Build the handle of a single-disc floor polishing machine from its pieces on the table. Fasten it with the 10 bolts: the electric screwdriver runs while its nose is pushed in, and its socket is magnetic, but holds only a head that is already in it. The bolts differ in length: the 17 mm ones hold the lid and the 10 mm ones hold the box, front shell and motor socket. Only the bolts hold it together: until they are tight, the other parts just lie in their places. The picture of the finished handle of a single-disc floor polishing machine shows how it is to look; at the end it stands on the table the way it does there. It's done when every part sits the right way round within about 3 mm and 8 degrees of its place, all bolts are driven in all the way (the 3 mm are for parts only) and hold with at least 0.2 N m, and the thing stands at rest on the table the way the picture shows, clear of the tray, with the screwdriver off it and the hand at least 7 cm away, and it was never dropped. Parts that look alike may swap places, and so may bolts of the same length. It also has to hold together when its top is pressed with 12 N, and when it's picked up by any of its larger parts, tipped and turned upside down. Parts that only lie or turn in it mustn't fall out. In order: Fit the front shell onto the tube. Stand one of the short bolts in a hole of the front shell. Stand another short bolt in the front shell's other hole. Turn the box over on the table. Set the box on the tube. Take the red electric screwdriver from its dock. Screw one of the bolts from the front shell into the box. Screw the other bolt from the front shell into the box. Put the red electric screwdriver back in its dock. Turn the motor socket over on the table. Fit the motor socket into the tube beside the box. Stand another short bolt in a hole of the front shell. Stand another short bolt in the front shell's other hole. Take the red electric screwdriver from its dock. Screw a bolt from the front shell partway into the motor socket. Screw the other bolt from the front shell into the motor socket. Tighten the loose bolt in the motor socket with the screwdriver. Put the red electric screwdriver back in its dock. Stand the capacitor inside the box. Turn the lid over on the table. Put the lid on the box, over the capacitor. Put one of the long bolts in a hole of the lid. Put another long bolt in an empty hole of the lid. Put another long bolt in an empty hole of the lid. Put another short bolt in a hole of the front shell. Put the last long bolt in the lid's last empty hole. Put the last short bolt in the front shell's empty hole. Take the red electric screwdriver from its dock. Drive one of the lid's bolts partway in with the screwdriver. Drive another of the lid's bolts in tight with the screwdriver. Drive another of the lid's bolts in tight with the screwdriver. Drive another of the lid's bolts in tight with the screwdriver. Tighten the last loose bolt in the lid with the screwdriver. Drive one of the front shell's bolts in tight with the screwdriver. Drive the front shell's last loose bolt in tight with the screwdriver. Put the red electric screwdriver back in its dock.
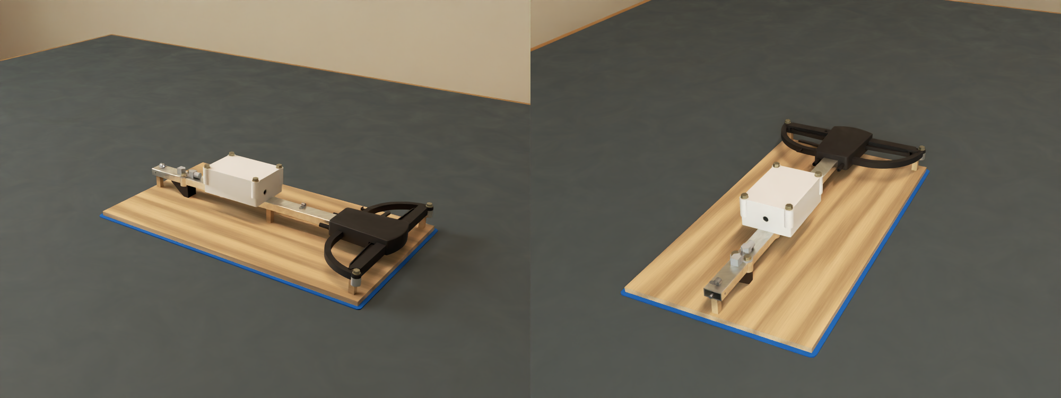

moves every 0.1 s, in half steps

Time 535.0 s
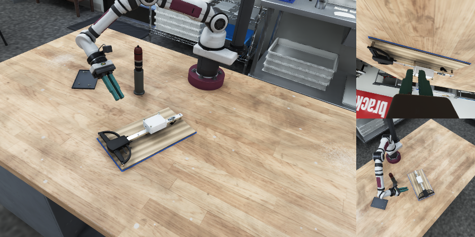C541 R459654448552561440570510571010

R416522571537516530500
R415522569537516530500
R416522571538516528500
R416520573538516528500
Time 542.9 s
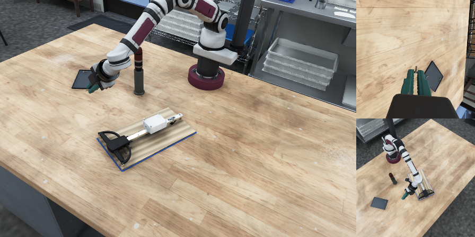C541 R433646447446574540446433551006

R546488420552424500500
R545492423553424502500
R546494422556424503500
R546498420556426505500
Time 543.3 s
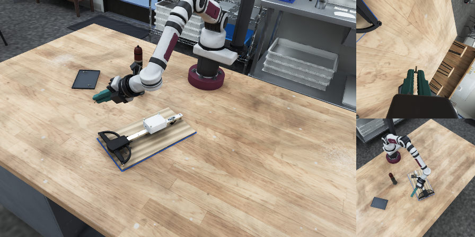C541 R442643429424558531436424486006

R545504418557428507500
R545508416557430509500
R545512416559430513500
R546514414559430515500
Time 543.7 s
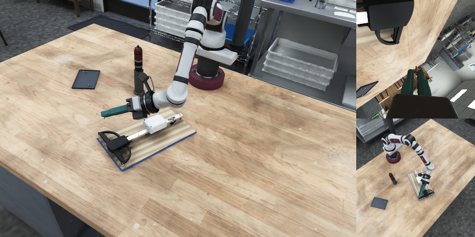C541 R452645410410542509464439429006

R547518411560430517500
R547522409559432521500
R549528411559434525500
R550534413555438527500
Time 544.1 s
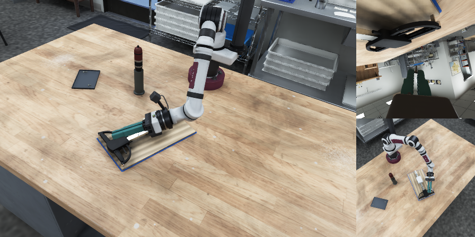C541 R463650391407529480513476404006

R543540425545448523500
R531544446531462517500
R519542467518476511500
R508534485510488505500
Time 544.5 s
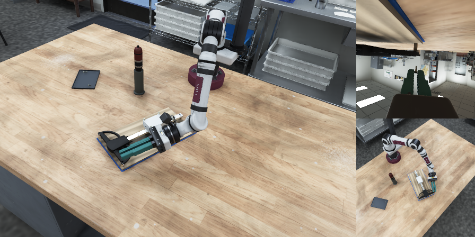C541 R470659380410525464537500407006

R501524496
R497512499
hold
R498500501
hold
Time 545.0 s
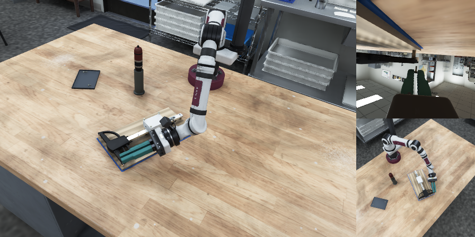C541 R469661380410525463538500408006

hold
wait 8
R500502500
hold
R500502500
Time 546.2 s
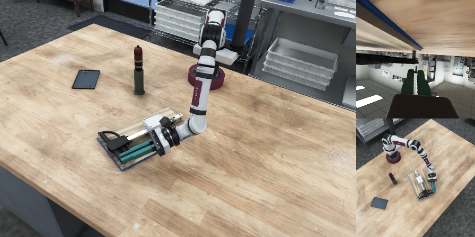C541 R469662380410525463538500408006

R500504500
R500506500
R500506500
R499504503
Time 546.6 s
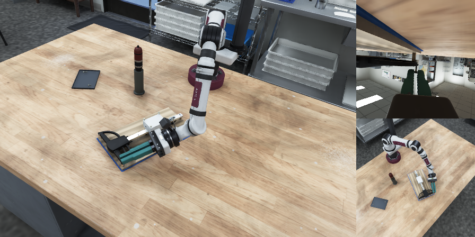C541 R469663380410525463538500408006

R499506503
hold
hold
hold
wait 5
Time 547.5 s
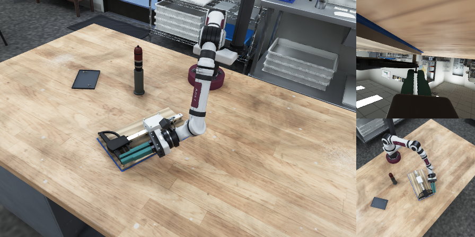C541 R469663380410525463538500408006

hold
R500504500
hold
R498504501
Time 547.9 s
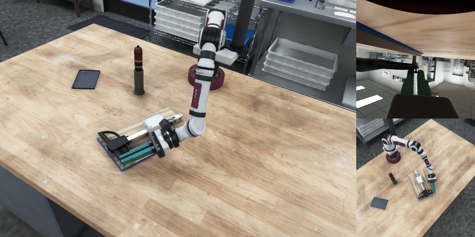C541 R469664380410525463538500408006

hold
hold
R500500500
hold
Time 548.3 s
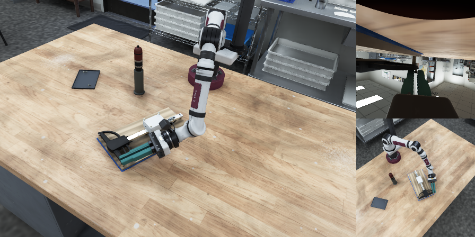C541 R469664380410525463538500408006

hold
hold
hold
hold
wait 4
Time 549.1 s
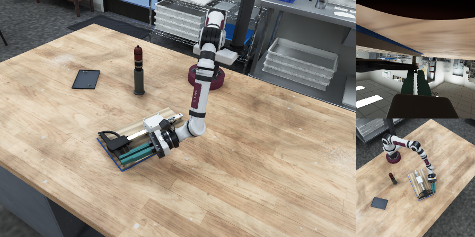C541 R469664380410525463538500408006

hold
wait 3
R500500500500500500509
hold
hold
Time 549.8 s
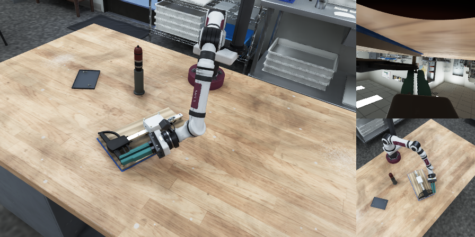C541 R469664380410525463538500408012

hold
hold
R500498500
R500494500
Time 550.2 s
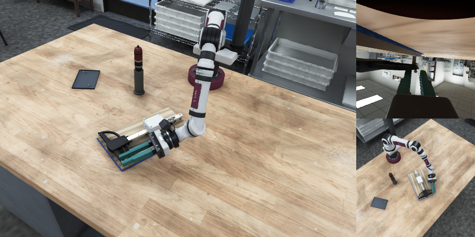C541 R469664380410525463538500408015

R500490500
R500486500
R500482500
R498480501500500500495
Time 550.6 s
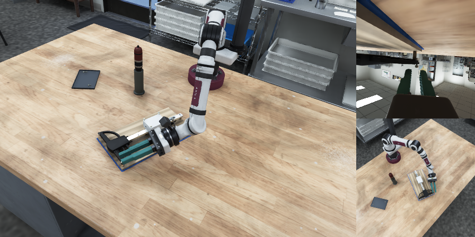C541 R469661380410525463538500408015

R498476501
R499468503496502499500
R497450511489508497500
R489440525480516492500
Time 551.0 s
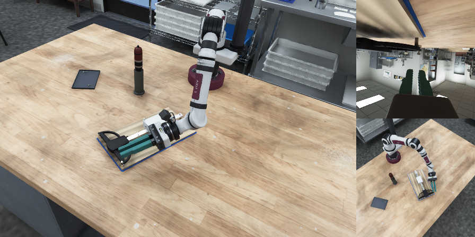C541 R469654381410524464536496407010

R477450552463532482500
R464466577447550477500
R456480592438560476500
R457490596436564476500
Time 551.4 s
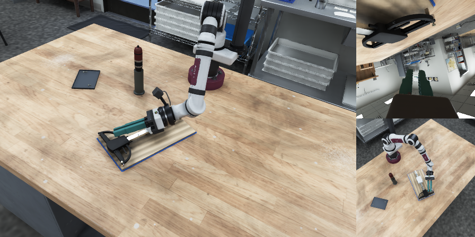C541 R462645395406529483505461408010

R457498596435566481500
R456500592435568487500
R457502587436570491500
R460504584435570494500
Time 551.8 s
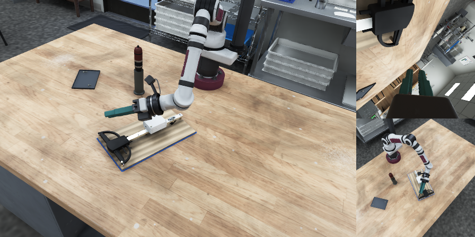C541 R452645416408539511462426444010

R461506582437570499500
R463508581440572502500
R464510579440572504500
R464508579441572506500
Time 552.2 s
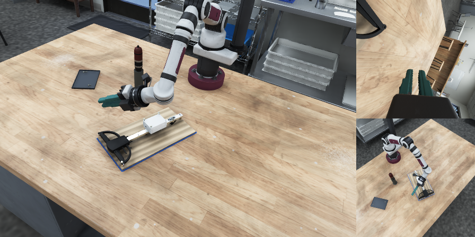C541 R445647434420549535449414505010

R462506577444572509500
R464506577447574513500
R464508577448574515500
R466510576450574516500
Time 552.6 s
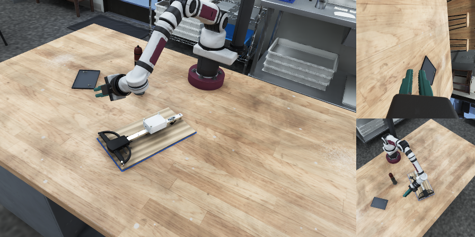C541 R438649450440561551475424560010

R466510572453576517500
R466512572454578519500
R466514570456578520500
R465514568461578521500
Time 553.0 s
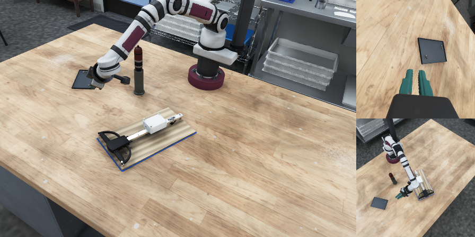C541 R431653465462573556526450583010

R465514568462578520500
R467514567462580520500
R469514569465580522500
R469516573467582521500
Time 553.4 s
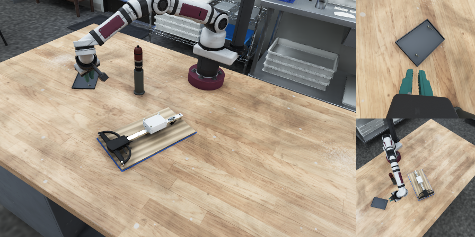C541 R425656478482584551576478562010

R466518572467582521500
R461518569469582521500
R461518569470584518500
R464520570472584517500
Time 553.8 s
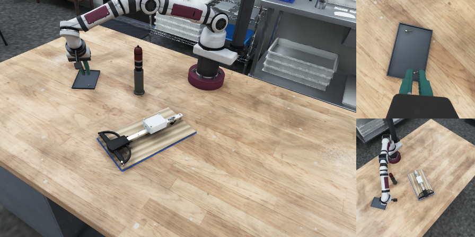C541 R417660492498593536600499508010

R464522572472584517500
R465524574472582517500
R466524572473580515500
R468522565476574512500
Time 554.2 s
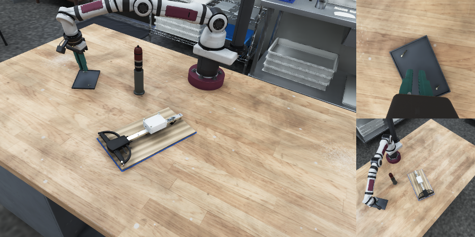C541 R409665506503599516585506448010

R476524550482556510500
R482528537486540509500
R488528521493522504500
R494524508
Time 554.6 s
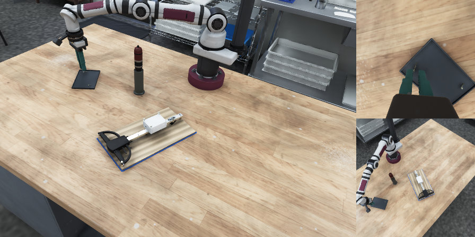C541 R405670514502600505565502424010

R498516501
hold
hold
hold
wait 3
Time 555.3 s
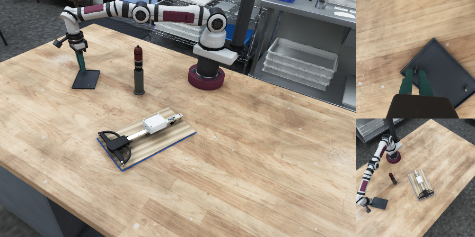C541 R404672515501600505565503424010

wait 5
R500502500
R500504500
R500506500
R498508501
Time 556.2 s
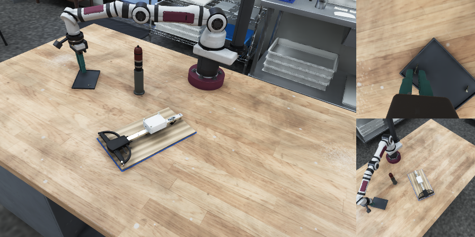C541 R404673515501600505565503424010

R498510501
R499510503500498500500
R501508502
R500504500
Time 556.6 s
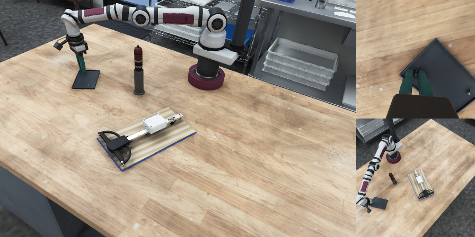C541 R404675515501600505565503424010

hold
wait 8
R500502500500500500496
hold
hold
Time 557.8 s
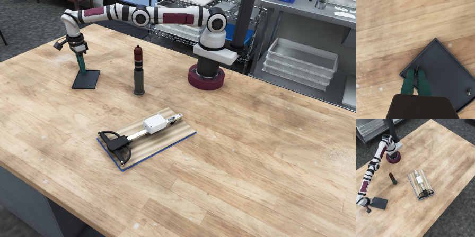C541 R404675515501600505565503424006

R500502500500500500497
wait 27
R500500500
R500490500
R501476496497498499500
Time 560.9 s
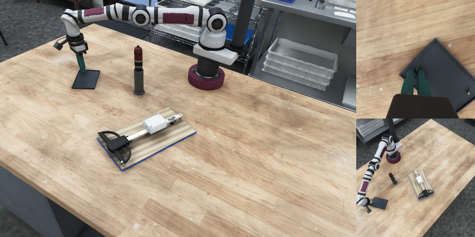C541 R404674515501600505565503424006

R507464477491492499500
R517462455484484497500
R532464431475472495500
R545470412467464494500
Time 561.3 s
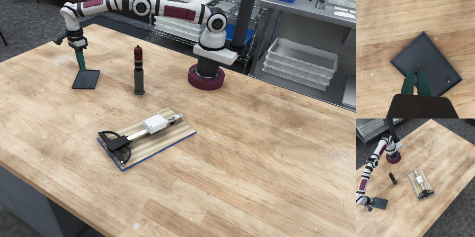C541 R408667506503600495574494433006

R556472405460460494500
R559474403458458493500
R562474405457456491500
R564476406457456491500
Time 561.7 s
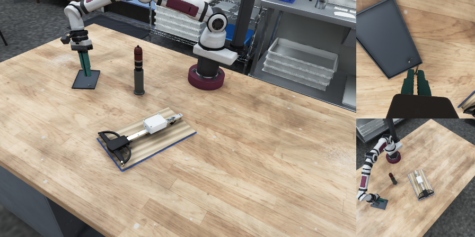C541 R420660486513594470589476462006

R569480408457456491500
R572482410458454493500
R573482414458454493500
R576482417455454491500
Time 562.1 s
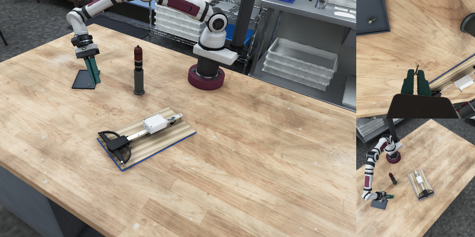C541 R435656468530582451594466501006

R581482419455454491500
R584484423455454491500
R586486426457454491500
R589488430457454491500
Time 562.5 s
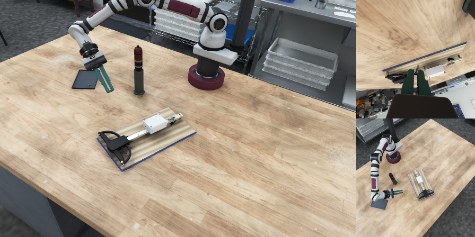C541 R453652453552563442585467541006

R592488435457454491500
R596488438457454491500
R599488441455454491500
R599488443457456491500
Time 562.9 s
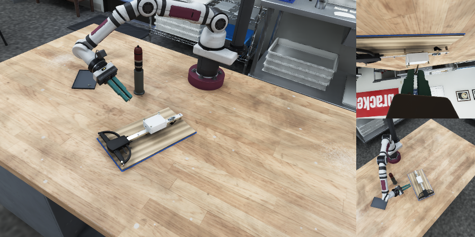C541 R472650441574542447564481574006

R602492444457456491500
R601494449460456492500
R599498456462458493500
R591502462465464495500
